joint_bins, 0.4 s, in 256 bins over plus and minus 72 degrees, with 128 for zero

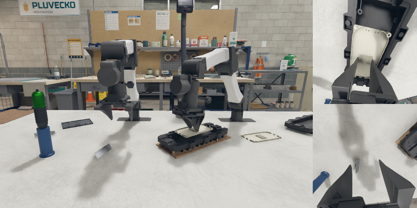R joints 1 28 71 84 90 4, 400 -294 118, -4 -1 -100, 6 100 -1, 75. L joints 47 39 66 70 88 -9, 346 -3 59, 5 -9 -100, 83 56 -1, 35. Camera 1019 -143 312, -97 -3 -22, -3 100 0

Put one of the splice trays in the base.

128 128 128 128 128 128 255 128 128 130 126 128 128 112
